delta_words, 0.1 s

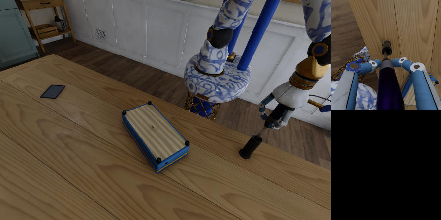R 404 364 378, 0 100 0, -95 0 -32, 24, tips 0 -20 144, 20 12 145, -15 7 143. Base. Camera 577, 6 68 73, 100 -9 0

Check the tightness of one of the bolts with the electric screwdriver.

R left 2 up 32 tipaway 0 close 15t500517491i473484483m522492487
